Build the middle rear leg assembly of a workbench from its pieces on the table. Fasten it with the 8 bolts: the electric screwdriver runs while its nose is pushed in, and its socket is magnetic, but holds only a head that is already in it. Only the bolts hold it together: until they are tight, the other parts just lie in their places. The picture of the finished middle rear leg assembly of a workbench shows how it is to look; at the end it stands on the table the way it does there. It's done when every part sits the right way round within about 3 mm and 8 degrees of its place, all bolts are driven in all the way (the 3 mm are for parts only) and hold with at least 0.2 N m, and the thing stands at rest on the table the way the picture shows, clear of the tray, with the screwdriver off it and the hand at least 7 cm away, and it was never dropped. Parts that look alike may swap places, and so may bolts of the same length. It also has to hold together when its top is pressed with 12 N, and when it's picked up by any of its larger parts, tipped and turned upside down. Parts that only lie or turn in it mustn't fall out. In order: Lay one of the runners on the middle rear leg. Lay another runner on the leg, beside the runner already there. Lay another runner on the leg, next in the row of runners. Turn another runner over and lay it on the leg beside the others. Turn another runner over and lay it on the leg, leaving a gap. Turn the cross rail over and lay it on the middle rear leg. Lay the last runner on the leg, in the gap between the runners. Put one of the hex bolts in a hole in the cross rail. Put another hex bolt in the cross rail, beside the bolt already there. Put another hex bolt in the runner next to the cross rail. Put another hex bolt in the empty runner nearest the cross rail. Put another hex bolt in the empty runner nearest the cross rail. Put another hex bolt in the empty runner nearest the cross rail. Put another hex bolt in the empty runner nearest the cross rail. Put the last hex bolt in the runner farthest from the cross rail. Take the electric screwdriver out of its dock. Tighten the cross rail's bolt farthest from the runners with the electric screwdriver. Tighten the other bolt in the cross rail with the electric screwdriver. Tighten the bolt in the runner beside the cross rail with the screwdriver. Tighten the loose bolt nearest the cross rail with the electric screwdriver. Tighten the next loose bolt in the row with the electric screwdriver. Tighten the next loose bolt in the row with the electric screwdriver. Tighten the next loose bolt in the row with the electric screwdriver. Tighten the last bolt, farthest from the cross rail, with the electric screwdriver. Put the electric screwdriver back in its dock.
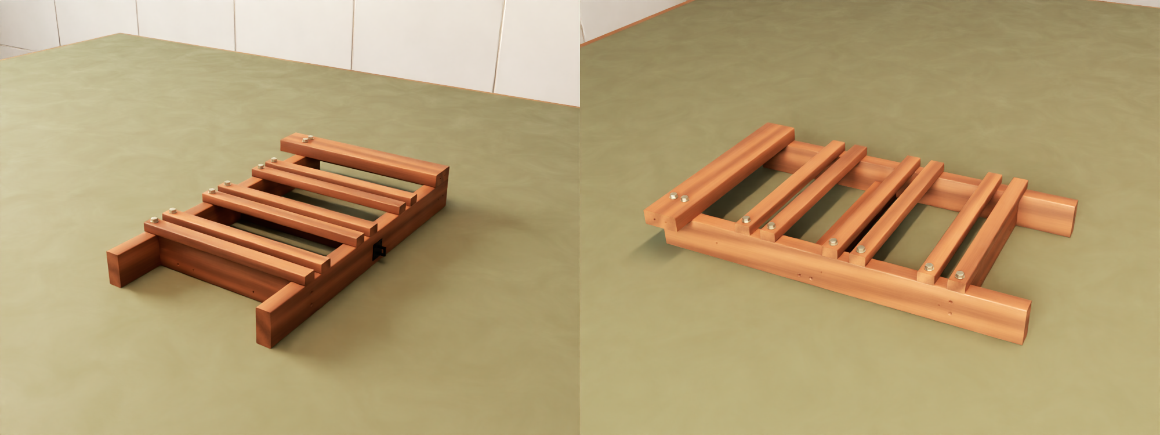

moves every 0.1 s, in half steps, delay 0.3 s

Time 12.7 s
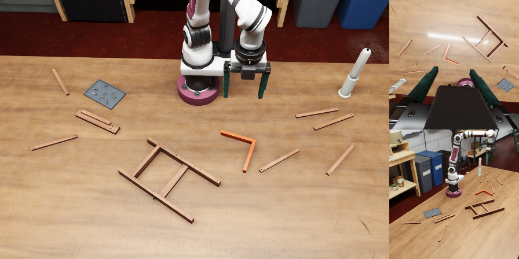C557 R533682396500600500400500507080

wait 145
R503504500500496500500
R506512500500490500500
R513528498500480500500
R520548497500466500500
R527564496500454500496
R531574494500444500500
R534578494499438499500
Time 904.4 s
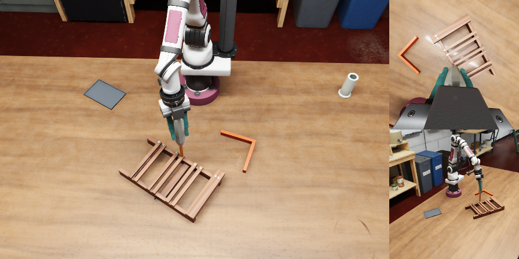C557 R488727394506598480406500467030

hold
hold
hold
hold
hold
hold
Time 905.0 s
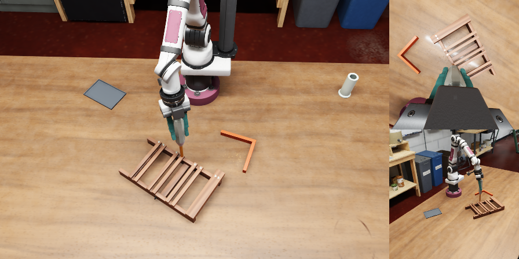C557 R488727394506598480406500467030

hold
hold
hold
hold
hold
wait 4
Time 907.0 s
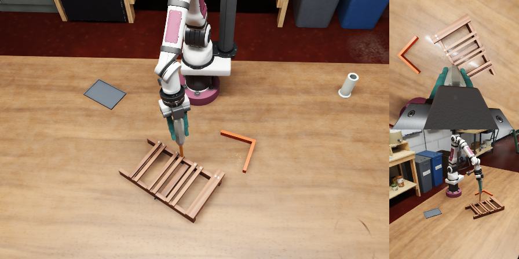C557 R488727394506598480406500467030

hold
hold
hold
hold
hold
hold
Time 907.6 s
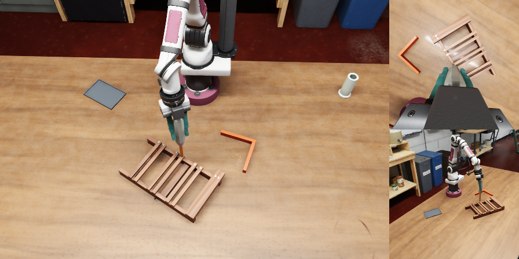C557 R488727394506598480406500467030

hold
hold
hold
hold
hold
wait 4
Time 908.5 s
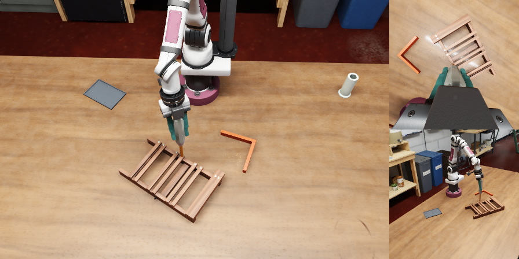C557 R488727394506598480406500467030

hold
hold
hold
hold
hold
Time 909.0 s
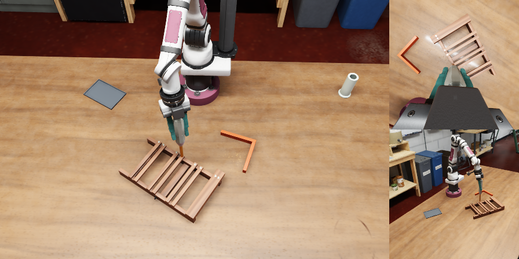C557 R488727394506598480406500467030

hold
hold
hold
hold
hold
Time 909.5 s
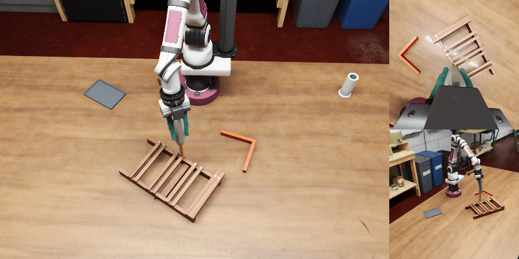C557 R488727394506598480406500467030

hold
hold
R500506500
hold
hold
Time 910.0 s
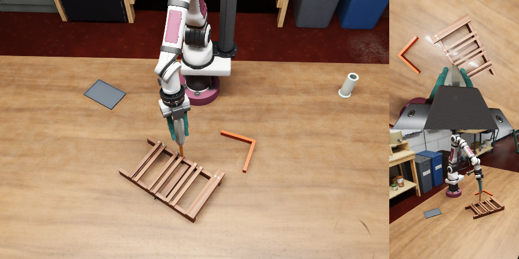C557 R488727394506598480406500467030

hold
hold
hold
hold
hold
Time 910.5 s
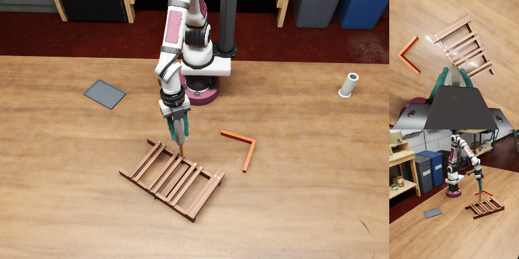C557 R488728394506598480406499467030

hold
hold
R500506500
hold
hold
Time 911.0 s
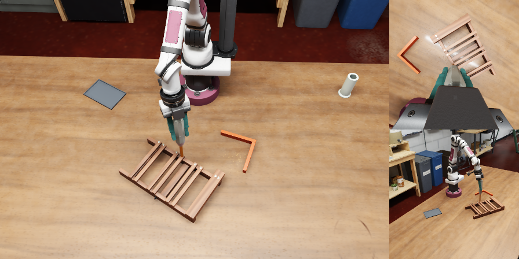C557 R488728394506598480406499467030

hold
hold
hold
hold
hold
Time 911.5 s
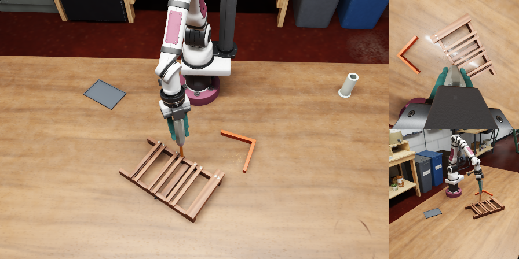C557 R488728394506598480406499467030

hold
hold
hold
hold
hold
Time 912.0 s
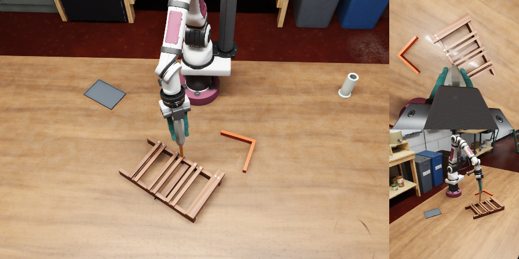C557 R488728394506598480406499467030

hold
hold
hold
R500504500
hold
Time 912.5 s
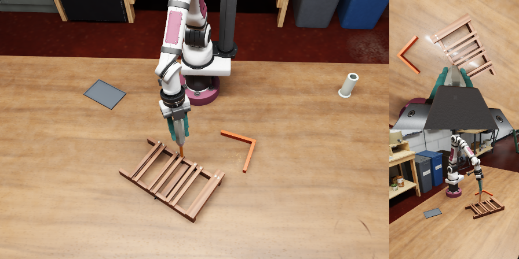C557 R488728394506598480405499467030

hold
hold
R500506500
hold
R500504500
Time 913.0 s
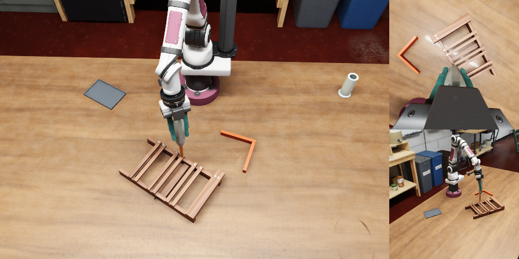C557 R488728394506598480406499467030

hold
hold
hold
R500504500500500500500
hold
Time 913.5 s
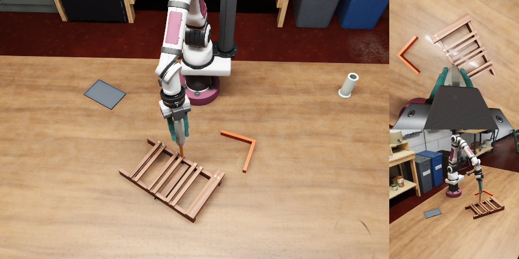C557 R488728394506598480406499467030

hold
hold
hold
hold
hold
hold
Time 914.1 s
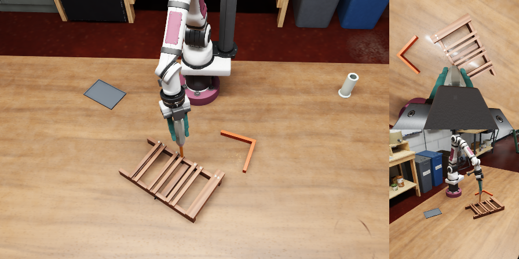C557 R488728394506598480406499467031

hold
hold
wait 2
R499506501
hold
hold
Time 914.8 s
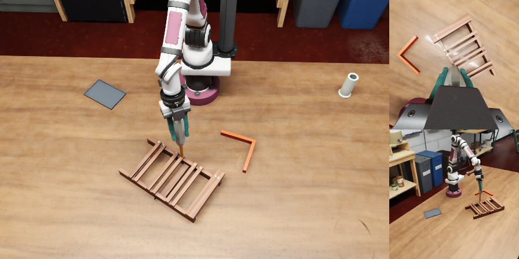C557 R488728394506598480406499467031

hold
hold
hold
hold
hold
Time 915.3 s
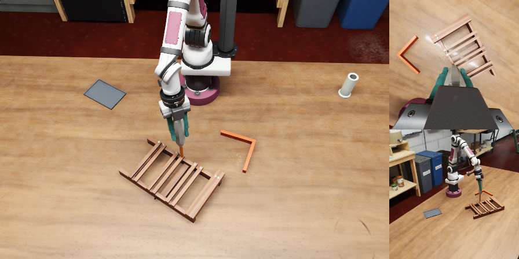C557 R488728394506598480406499467031

hold
hold
hold
hold
hold
